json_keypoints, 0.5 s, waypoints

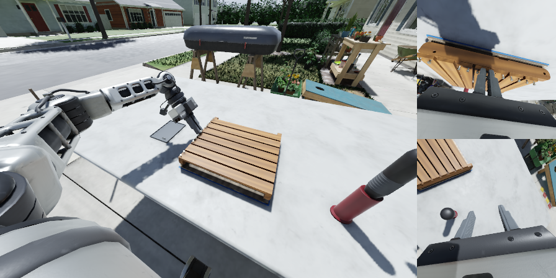R 490 -245 301, 56 26 -79, 82 -31 48, 52. L 498 289 68, 2 -61 -79, 100 3 0, 6. Base. Head 28 40. Camera 115 40 404, 68 36 -64, 47 -88 0
{"right": {"points": [422.5, -276.8, 395.0, 460.2, -234.2, 283.4, 519.4, -256.5, 318.2]}, "left": {"points": [495.7, 363.0, 163.0, 511.0, 289.7, 68.3, 484.9, 288.9, 68.4]}, "base": [0.0, 0.0, 0.000], "head": [0.489, 0.700]}

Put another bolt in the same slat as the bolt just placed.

{"left": {"points": [496.0, 363.0, 168.0, 518.9, 290.0, 73.3, 477.8, 288.6, 73.4]}, "head": [0.487, 0.700]}
